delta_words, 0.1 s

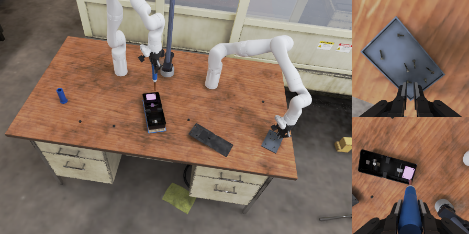R -64 1102 1224, 0 100 1, -45 -1 89, 30. L 711 1348 946, 0 100 0, -28 0 96, 12. Camera 2151, 4 79 62, 100 -5 0

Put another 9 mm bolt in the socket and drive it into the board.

R up 1 close 10 L left 1 down 1 away 2 ccw 15 close 1
